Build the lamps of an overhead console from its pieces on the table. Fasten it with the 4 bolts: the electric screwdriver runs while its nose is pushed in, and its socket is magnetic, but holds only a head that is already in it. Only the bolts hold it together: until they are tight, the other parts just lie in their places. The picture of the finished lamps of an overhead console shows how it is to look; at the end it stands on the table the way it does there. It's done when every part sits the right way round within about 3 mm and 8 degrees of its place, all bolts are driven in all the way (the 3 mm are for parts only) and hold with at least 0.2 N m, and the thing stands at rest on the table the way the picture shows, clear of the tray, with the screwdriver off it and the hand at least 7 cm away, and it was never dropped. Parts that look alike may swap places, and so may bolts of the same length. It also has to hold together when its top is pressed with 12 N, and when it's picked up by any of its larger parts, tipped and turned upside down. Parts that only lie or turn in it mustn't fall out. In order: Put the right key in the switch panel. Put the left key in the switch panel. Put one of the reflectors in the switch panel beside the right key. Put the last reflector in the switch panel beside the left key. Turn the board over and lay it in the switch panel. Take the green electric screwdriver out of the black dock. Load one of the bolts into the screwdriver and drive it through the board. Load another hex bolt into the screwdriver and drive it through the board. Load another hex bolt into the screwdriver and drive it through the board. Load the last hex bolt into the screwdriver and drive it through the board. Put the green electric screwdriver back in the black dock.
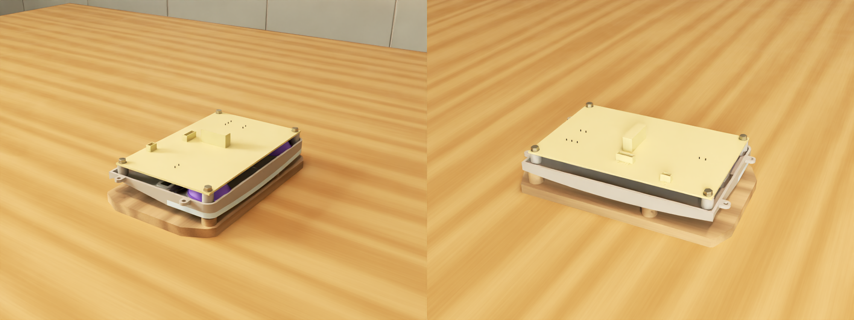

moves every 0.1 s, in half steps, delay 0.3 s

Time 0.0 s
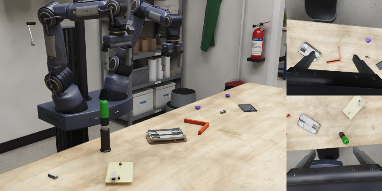C516 R474567600500600500432500427110e402516630 L534586680499600500568500574110e493515746

R497498501 L497498501
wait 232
L501502503
L506506507500496500500
L515514512500490500493
L527524519500482500500
R499500502 L540536529500474500484
L554546538500468500500
L562552544500464500484
L566552546499462497500
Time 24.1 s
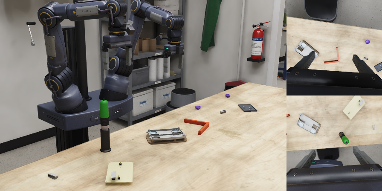C516 R474567600500600500432500427110e402516630 L537589682499600500563500578110e494515745

L568554546499460497491
R497498501 L566556546501458498500
L566556546500460500491
L566558546500460500500
L568558546501460498492
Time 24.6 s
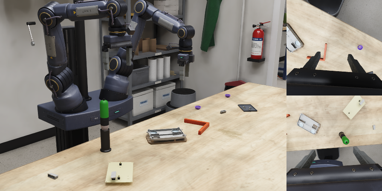C516 R475567600500600500432500427110e402516630 L553602693499600500535500594077e499517743

L567556544501460498500
L567556544499460497491
L567556544498462499500
L566556546501460498491
L565554543501460498500
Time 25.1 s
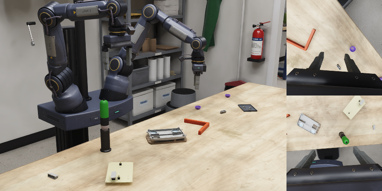C516 R475567600500600500432500427110e402516630 L571617704499600501500499600060e510522737

L565554543501460498492
L563554542498462499500
L559550541500464500494
L551542535501468498500
L539532526501476498500
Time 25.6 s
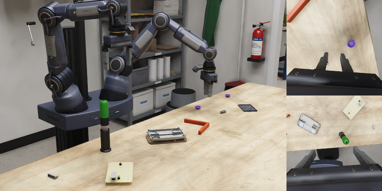C516 R475567600500600500432500427110e402516630 L588632715499600500465499594034e523533732

L525520519499484497500
L515512512498490499500
hold
L499498502501500498503
hold
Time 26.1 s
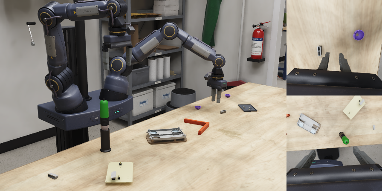C516 R475567600500600500432500427110e402516630 L600643723499600500442499582028e533544731

hold
hold
L498498499500500500503
L498498499500500500495
hold
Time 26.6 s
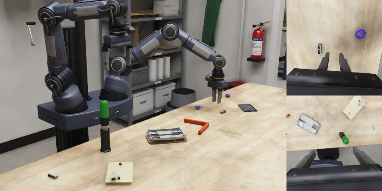C516 R475567600500600500432500427110e402516630 L601643724500600500441500581029e534545732

hold
L497498501500500500504
hold
hold
hold
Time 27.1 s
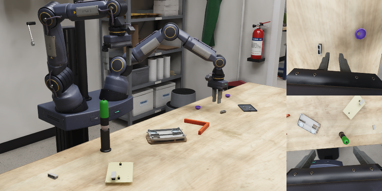C516 R475567600500600500432500427110e402516630 L601643724500600500441500581026e534545731

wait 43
L501500496502500501500
L506502490503500503500
L515506478503500508500
L521510468506502511500
L526514461507502514500
L530516458509502516500
L522520466506500513500
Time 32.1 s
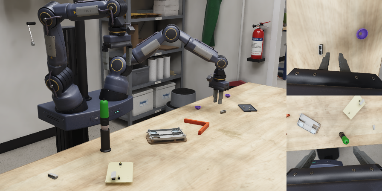C516 R475567600500600500432500427110e402516630 L603644722497600502441497581026e536548729

L511526477503500508500
L501522492501500503500
L498518499
L497512501500500500500
L496510500
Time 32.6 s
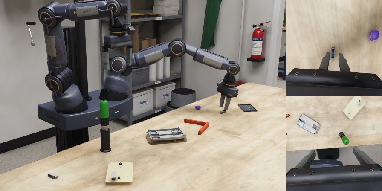C516 R475567600500600500432500427110e402516630 L609649713485599507443486581026e544566722

hold
hold
hold
hold
hold
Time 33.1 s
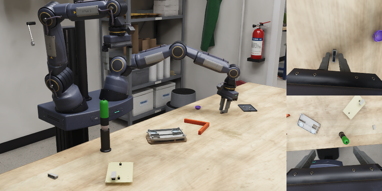C516 R475567600500600500432500427110e402516630 L609653713485599508443485581026e544568721

hold
hold
L497498501500500500475
hold
hold
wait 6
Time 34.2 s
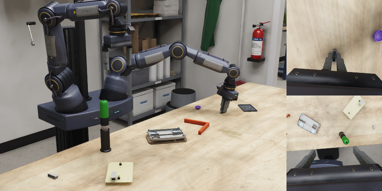C516 R475567600500600500432500427110e402516630 L609653713485599508443485581012e544568721

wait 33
R493504495500502500500 L498490499
R487512489500506500495 L498478499
R477526478500514500500 L498458499
R468538468500520500490 L496440499
R458550455500528500500 L486426486501502498500
R450560448500534500487 L471424469499504497500
R446566442498536499500 L455444446499508497500
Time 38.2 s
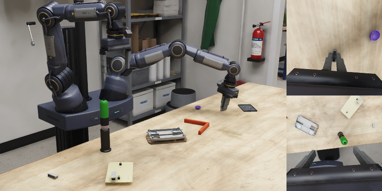C516 R472571597500600500427500431110e401516630 L609647713485599507443485581012e544567721

R445568439498536499494 L440470429498510499500
R445568439500536500500 L433490420496512499500
R446566440500536500495 L432492421497512497500
R447566443498536499500 L432492421497512497500
R446568442498536499494 L431492419497510497500
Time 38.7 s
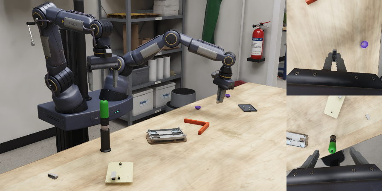C516 R460587583500600500410500456089e396516628 L599634701487599507448487584012e536552718

R446566442500536500500 L432494421497510497500
R446568442500536500495 L433494420497512497500
R448566441498536499500 L434494422497512497500
R450568441498536499495 L434494422497510497500
R449566443498536499500 L433492424496510499500
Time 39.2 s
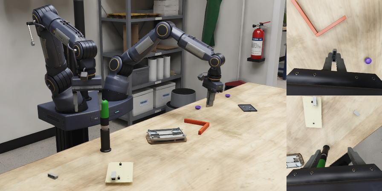C516 R446605568500600501401500486073e397518624 L582633680491599506456490589012e526541712

R447566443500536500494 L434490422496512499500
R447564443500536500500 L434492422497512497500
R448566441498536499495 L434494422497510497500
R447566443498536499500 L434494422497510497500
R449564445498534499496 L434494422497512497500
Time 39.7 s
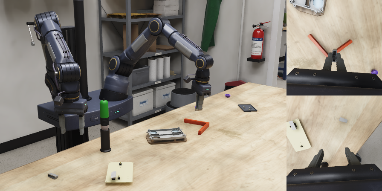C516 R433622552500600501402500519062e401524614 L566631660494600505465494594012e518536705

R457558451500530500500 L434494422495512496500
R465548458500526500500 L432494421494512498500
R475532471497518501500 L437506426496510499500
R483520483497512501500 L441520431497510497500
R493508495 L459540451
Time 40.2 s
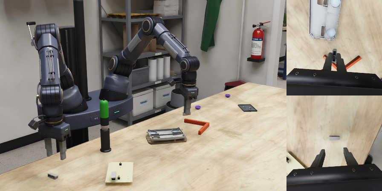C516 R421639538500600501412500547053e404535602 L549630639498600502475497597012e510534696

R497500501500502500500 L477550471498504499500
L491546490
L496532499
L499514504
hold
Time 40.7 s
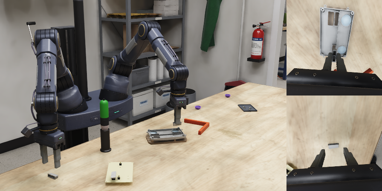C516 R418643534500600500415500553053e405539598 L538639626499600501481499598012e506539686

hold
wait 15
L501502503
L501508503498500499500
L501514503
L501516503498500499500
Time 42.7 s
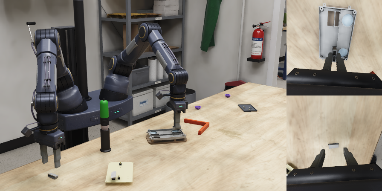C516 R418643534500600500415500553053e405539598 L538642626499600501481499598012e506541684

L501512503497500501500
L501508503
hold
L499500502498500499500
hold
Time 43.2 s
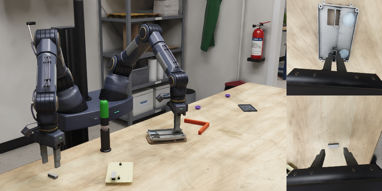C516 R418643534500600500415500553053e405539598 L538645626499600499481500598012e507542684

hold
L501498503
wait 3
L499502502
L501504503
L501506503
L501504503
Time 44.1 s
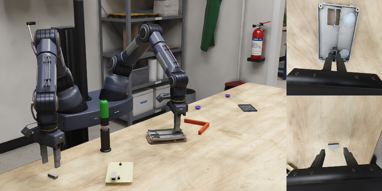C516 R418643534500600500415500553053e405539598 L538646626499600499481501598012e507542684

L499504502
L499506502
L499506502
L501506503
L501504503
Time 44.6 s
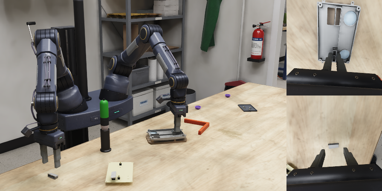C516 R418643534500600500415500553053e405539598 L538647626499600499481501598012e508543683

L501506503
L501506503
L501506503
L499498502
hold
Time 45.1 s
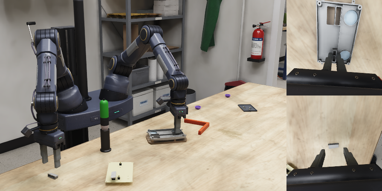C516 R418643534500600500415500553053e405539598 L538649626499600499481501598012e508544683

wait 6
L500498504500500500514
L500498504500500500507
hold
L499498502
hold
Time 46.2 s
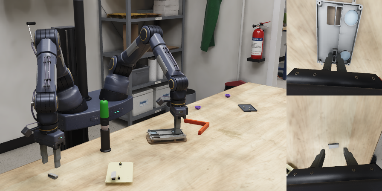C516 R418643534500600500415500553053e405539598 L538649626500600499481501598012e508544683

hold
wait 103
R501502503 L501496503
R500508504 L501490503
R502518505 L501480503500500500506
R504532506 L499468502
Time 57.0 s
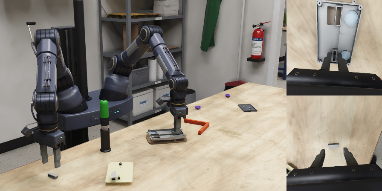C516 R418643534500600500415500553053e405539598 L538649626500600499481501598019e508544683

R505538509 L499458502500500500504
R503536508 L499456502
R500526504 L499464502
R499522502 L499474502
R499516502 L499486504
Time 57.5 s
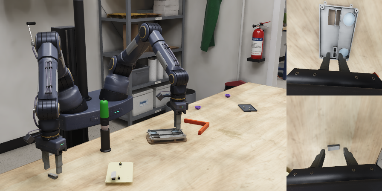C516 R419650535500600500415500553053e406542596 L538642626500600499481501598025e507541684

R501508503
R502502501
hold
L501500503500500500504
hold
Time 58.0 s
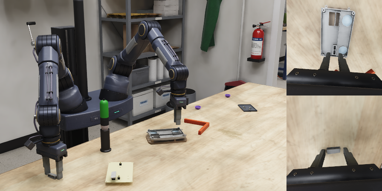C516 R419655535500600500416500554053e407545594 L538638626500600499481501598023e506539686

R499498504500500500460
R499498504500500500460 L499498502
R499498502500500500460 L499498502500500500504
L499498502500500500497
R499498502500500500460
R499498502500500500463
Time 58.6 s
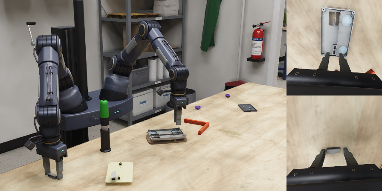C516 R419655535500600500416500553053e407545593 L538638626500600499481501598027e506539686

L499498502498500499507
hold
hold
hold
hold
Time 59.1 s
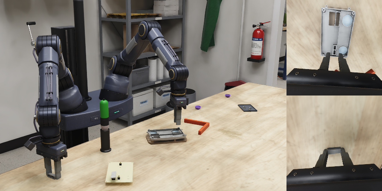C516 R419655535500600501416500553036e407545593 L538638626500600499481501598024e506539686

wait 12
R500490504 L499494504500502500500
R500482504 L495484502500506500500
R502464505499498497500 L488468504502512501500
R506444507500496496500 L480450503503520499504
R516426519500486489500 L473432504503528499500
R530418533500472483500 L465416506503534499500
R542418545501460477500 L463406507503536497500
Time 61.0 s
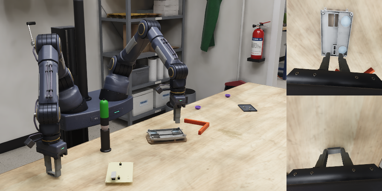C516 R419652535500600500415500553036e406543595 L537635626500600499485501599024e505537687

R549426550502456473500 L461404506505536498500
R553428556502452468500 L464404505505538498500
R554428558502452468500 L464406505504540500500
R551428557502452468500 L465406508503538499500
R550428559500452468500 L463404507503538497500
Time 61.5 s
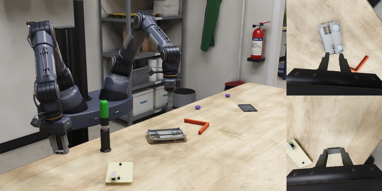C516 R427633543516599503406514530036e398532604 L529614626502600502513498599028e499529694

R550428559498454467500 L463404507505538498500
R553426557496454466500 L464404505505538498500
R553428557494456467500 L465408506504536500500
R552426559492456465500 L463406507505538498504
R550426559491458464500 L462406509503538497500
